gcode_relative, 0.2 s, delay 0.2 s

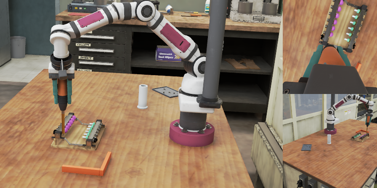R 461 152 176, 5 -27 -96, -98 -18 0, 32. Camera 150 1472 652, 3 -95 -31, -100 -5 5

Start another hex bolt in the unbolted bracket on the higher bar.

G91 G1 X-0.6 Y0.4 Z-4.4 A0.0 B0.0 C0.0 S0.0
